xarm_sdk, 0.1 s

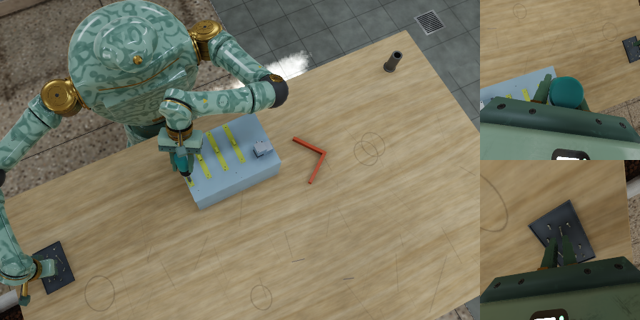R 541 -521 40, 0 2 -100, -23 -97 -2, 11. L 489 5 316, 41 -23 -88, -50 -87 0, 34. Base. Camera 864 8 1384, -29 13 -95, 43 90 0
right.set_servo_cartesian([541.1, -520.9, 40.0, -178.8, 0.0, -13.3])
right.set_gripper_position(86)
left.set_servo_cartesian([489.2, 5.4, 316.0, -179.8, -28.4, -29.9])
left.set_gripper_position(259)
base.move(0.0, 0.0, 0.0)

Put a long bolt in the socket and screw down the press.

right.set_servo_cartesian([543.3, -523.3, 30.6, -179.7, 0.1, -13.7])
left.set_servo_cartesian([488.8, 5.5, 317.2, -179.8, -28.4, -29.9])
left.set_gripper_position(0)
base.move(-0.1, 0.0, 0.0)
